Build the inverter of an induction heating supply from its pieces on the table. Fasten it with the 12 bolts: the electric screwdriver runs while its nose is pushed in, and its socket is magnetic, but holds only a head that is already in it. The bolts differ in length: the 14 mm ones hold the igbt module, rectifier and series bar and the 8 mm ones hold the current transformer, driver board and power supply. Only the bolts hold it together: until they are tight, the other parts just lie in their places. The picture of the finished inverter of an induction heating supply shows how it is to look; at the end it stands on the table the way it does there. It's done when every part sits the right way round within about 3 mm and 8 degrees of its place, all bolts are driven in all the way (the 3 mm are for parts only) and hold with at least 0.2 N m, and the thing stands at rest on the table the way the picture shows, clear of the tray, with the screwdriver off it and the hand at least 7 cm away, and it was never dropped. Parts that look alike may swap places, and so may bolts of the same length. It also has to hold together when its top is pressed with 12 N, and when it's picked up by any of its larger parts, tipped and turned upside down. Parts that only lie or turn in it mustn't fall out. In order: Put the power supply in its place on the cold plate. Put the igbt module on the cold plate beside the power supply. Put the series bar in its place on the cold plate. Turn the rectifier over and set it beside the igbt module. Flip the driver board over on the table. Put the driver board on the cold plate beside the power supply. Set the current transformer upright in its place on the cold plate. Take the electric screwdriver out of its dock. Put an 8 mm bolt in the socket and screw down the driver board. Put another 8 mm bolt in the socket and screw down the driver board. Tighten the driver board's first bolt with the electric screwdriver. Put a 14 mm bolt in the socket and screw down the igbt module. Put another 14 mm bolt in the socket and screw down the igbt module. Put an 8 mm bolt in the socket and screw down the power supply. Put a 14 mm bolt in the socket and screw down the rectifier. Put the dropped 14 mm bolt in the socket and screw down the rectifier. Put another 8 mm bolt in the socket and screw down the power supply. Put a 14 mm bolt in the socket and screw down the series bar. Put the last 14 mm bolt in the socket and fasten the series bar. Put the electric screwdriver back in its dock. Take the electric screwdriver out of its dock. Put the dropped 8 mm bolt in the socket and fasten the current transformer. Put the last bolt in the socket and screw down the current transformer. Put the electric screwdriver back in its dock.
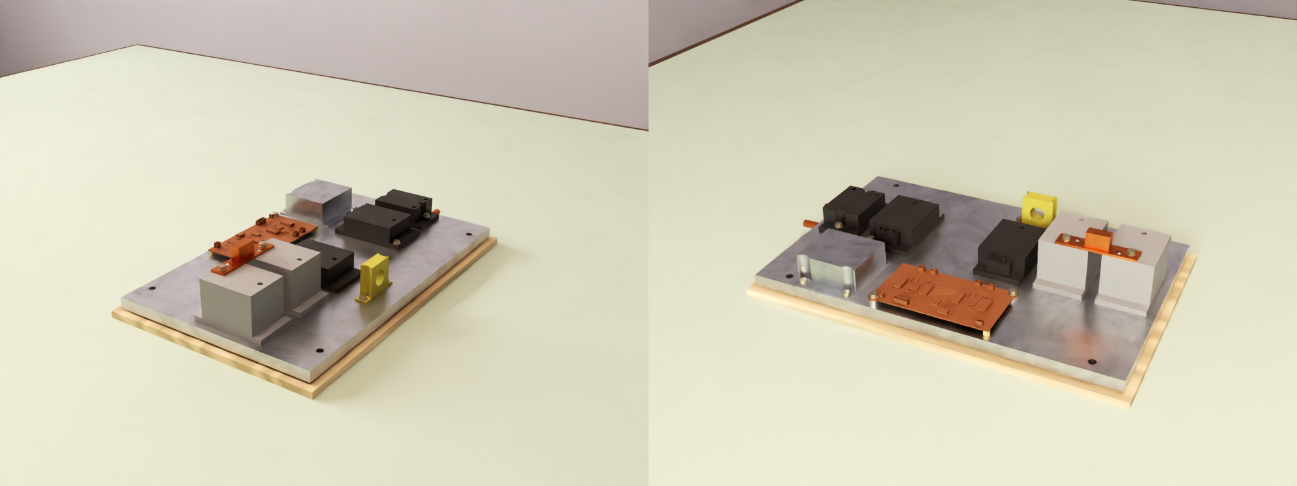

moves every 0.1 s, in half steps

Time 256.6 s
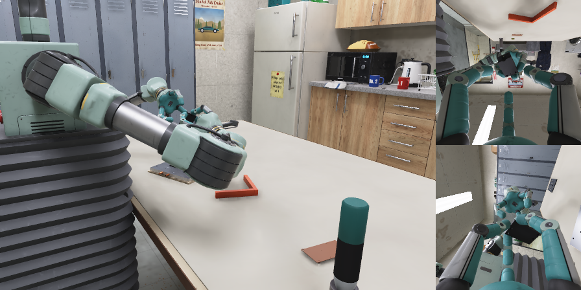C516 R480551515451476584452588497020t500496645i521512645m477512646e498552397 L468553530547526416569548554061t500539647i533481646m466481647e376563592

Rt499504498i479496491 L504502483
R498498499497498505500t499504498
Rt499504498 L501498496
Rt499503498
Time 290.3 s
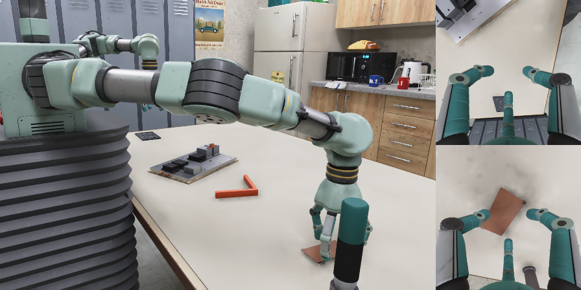C516 R562600401500600500541500409072t500456647i538522646m462522646e499517380 L434555578500600500440500420058t500537646i532481647m468482647e367495602

hold
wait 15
R497498500
R498502499
R498506499
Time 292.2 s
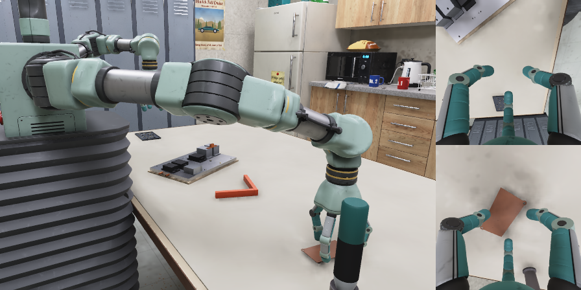C516 R562601401500600500541500409072t500456647i538522646m462522646e499517380 L434555578500600500440500420058t500537646i532481647m468482647e367495602

R498508499
R497510500
R496508499
R496508499
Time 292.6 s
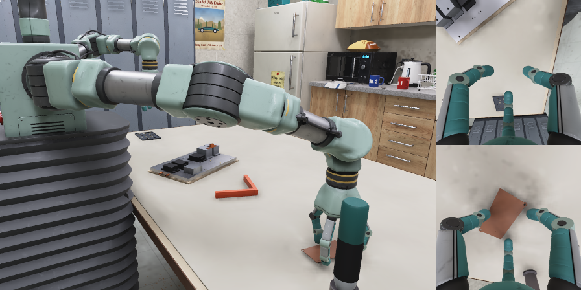C516 R562603401500600500541500409072t500456647i538522646m462522646e499518381 L434555578500600500440500420058t500537646i532481647m468482647e367495602

hold
R497504500
hold
hold
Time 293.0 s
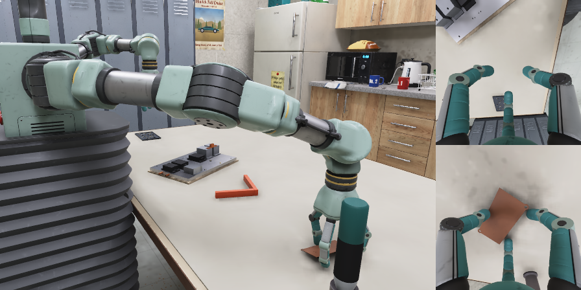C516 R562604401500600501541500409072t500456647i538522646m462522646e499519381 L434555578500600500440500420058t500537646i532481647m468482647e367495602

hold
hold
hold
hold
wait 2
